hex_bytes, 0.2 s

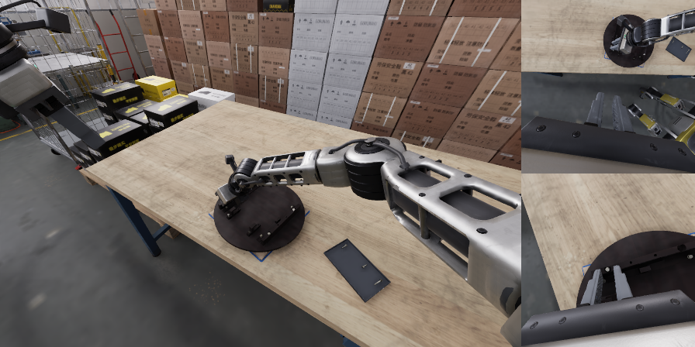R -111 513 475, -38 85 35, 73 5 68, 21. L -279 171 297, 22 94 25, 73 0 -68, 17. Base. Head -13 40. Camera 566, 0 64 77, 100 0 0

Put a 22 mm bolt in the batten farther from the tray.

800800800800800800CED800800800800800800D93800800800800800
